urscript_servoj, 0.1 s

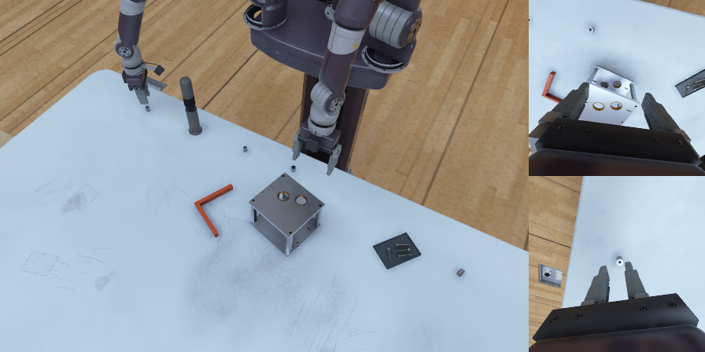R joints 58 63 26 69 0 23 0, 290 -559 823, -1 1 -100, 85 52 0, 30. L joints -13 3 64 100 -18 5 30, 350 129 954, 14 0 -99, 0 100 0, 94. Torso joints 820. Base. Camera 1018 362 1863, -50 -29 -81, -50 87 0
servoj([1.0200, 1.0971, 0.4461, 1.2059, -0.0030, 0.3940, 0.0036]) # right
rq_move(174) # right
servoj([-0.2225, 0.0574, 1.1117, 1.7448, -0.3144, 0.0912, 0.5235]) # left
rq_move(0) # left
set_torso([0.820])
set_base([0.000, 0.000, 0.0000])

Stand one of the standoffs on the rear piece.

servoj([1.0197, 1.1011, 0.4454, 1.2027, -0.0029, 0.3939, 0.0038]) # right
servoj([-0.2224, 0.0582, 1.1106, 1.7453, -0.3138, 0.0910, 0.5228]) # left
